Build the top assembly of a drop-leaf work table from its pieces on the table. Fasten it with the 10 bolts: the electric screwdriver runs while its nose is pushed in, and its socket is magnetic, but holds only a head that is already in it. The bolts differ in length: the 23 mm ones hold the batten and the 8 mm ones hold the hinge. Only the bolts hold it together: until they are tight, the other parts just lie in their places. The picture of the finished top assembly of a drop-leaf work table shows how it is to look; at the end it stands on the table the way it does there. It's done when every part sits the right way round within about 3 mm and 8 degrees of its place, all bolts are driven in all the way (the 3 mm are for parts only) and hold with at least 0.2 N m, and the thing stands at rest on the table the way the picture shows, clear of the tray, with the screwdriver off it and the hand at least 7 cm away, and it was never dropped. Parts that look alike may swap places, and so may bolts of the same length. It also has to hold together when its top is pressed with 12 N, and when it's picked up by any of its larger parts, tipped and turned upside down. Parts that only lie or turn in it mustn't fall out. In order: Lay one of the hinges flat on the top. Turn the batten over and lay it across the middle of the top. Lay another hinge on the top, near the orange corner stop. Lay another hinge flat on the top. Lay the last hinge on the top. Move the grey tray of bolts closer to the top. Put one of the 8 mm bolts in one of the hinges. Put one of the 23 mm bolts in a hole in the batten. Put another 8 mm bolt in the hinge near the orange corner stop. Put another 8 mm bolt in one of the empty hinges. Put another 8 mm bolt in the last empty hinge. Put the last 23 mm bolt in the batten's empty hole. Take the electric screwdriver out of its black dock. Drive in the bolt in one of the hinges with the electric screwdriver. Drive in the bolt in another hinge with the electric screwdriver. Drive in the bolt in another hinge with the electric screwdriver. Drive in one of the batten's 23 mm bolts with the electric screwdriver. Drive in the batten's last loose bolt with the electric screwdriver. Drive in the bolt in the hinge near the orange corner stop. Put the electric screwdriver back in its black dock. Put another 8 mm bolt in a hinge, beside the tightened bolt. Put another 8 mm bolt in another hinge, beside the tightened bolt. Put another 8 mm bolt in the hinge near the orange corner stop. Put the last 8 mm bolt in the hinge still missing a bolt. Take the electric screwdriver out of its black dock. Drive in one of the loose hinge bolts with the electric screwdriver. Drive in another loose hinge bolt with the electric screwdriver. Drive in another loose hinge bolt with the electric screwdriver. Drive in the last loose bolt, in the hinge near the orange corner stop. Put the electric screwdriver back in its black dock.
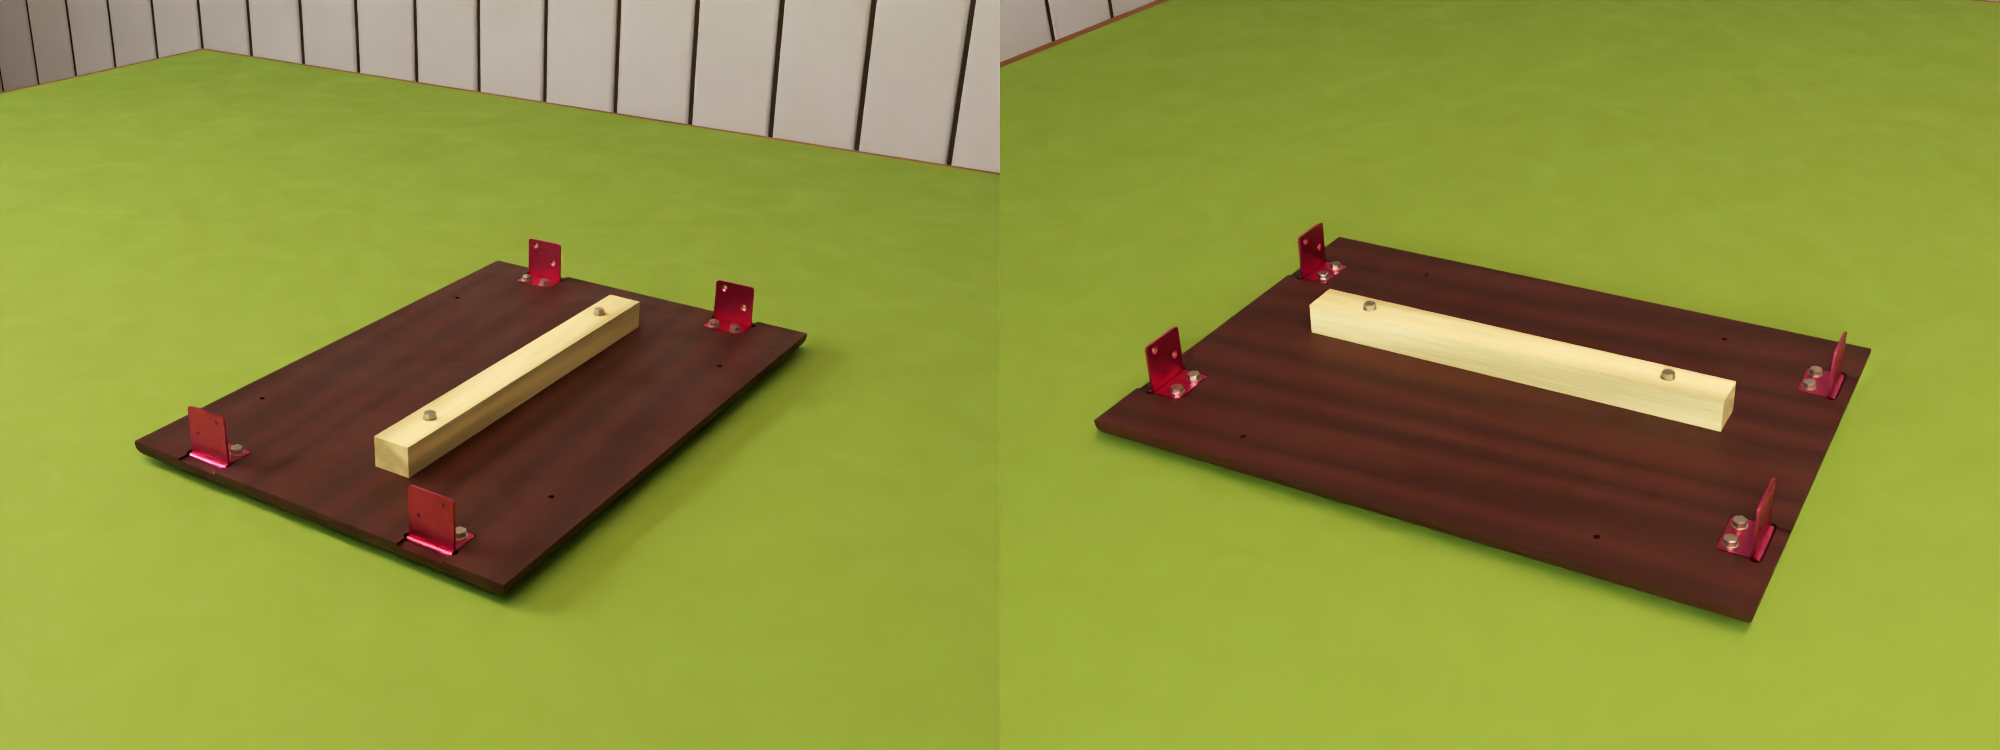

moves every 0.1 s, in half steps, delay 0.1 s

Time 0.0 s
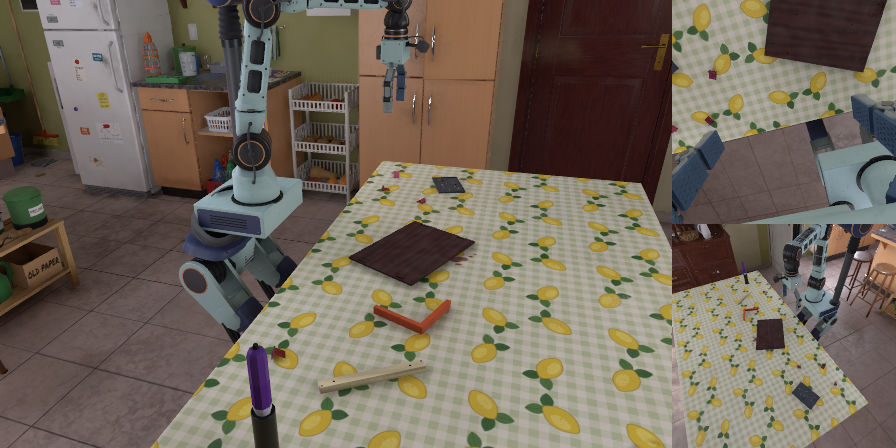C526 R539591617500600500467500405138e453523600

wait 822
R500500500500500500460
R503504506500500500460
R508512515499502499460
R517524532496504496460
R525534544494506495460
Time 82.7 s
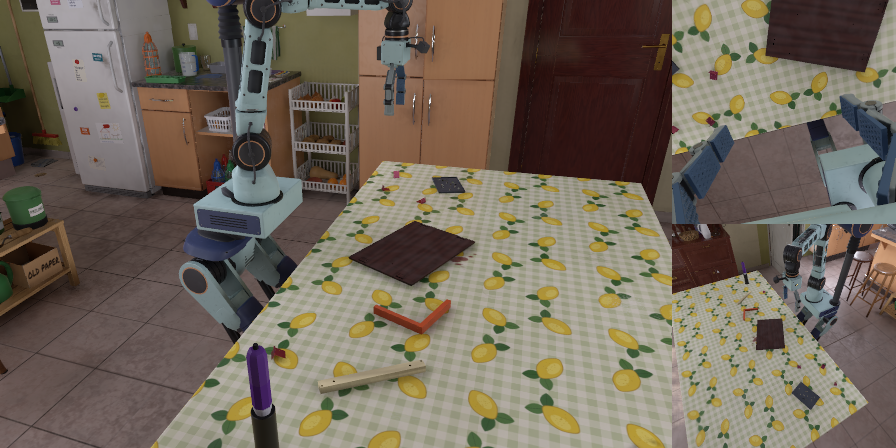C526 R540592618500600499467499406113e454523600

R532548557493508493460
R537558563491510489465
R538564568490512488500
R537566569489514485500
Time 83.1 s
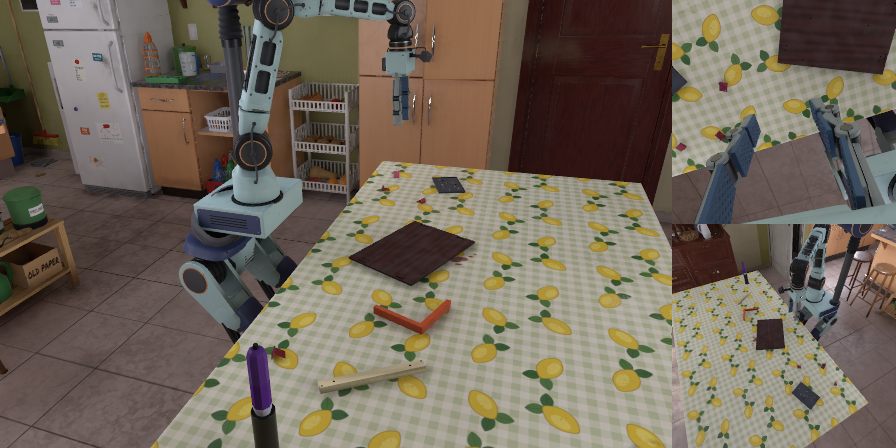C526 R547602630505600493461496408055e461525603

R535568565489516482500
R531570564489516482500
R530572562488514481500
R530576560488514481500
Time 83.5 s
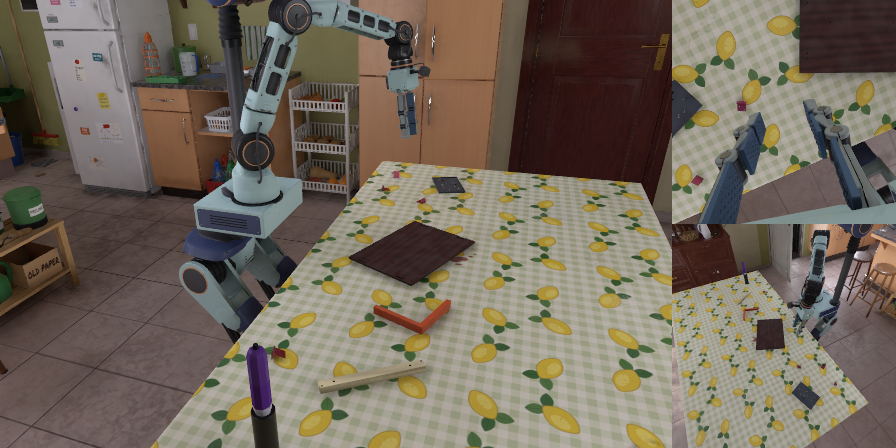C526 R554617644514597483450492414049e471529611

R528578555489516479500
R528582553491516481500
R525584547491514481500
R523586540491514481500
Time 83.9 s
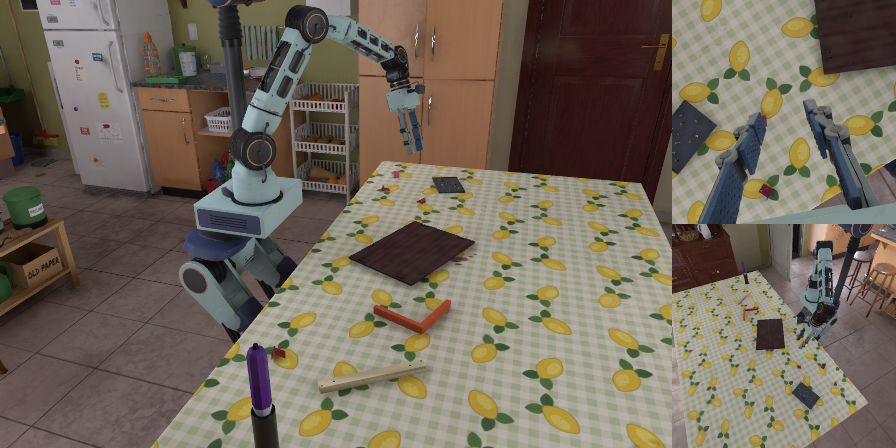C526 R561634656525593471439492421049e481536624

R521592536492512479500
R518594530493512480500
R512594525494510483500
R511594521495508485500
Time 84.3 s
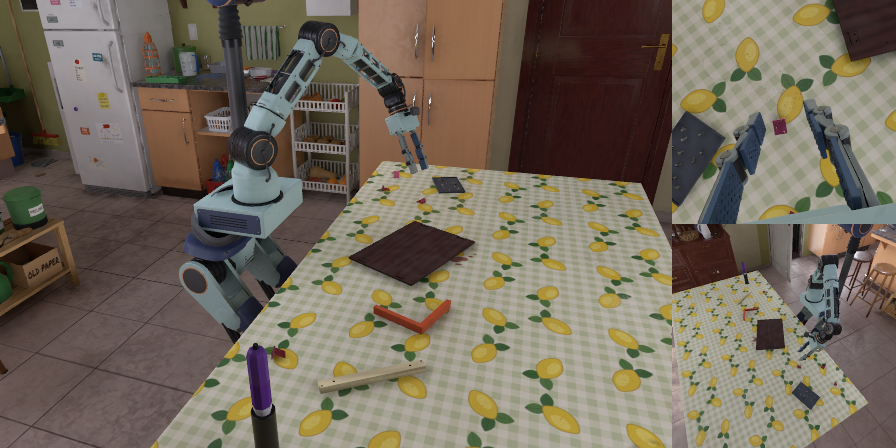C526 R565654664533586462430496428049e487548639

R508582512495506487500
R506572505497504492500
R503548503500502494500
R500530500
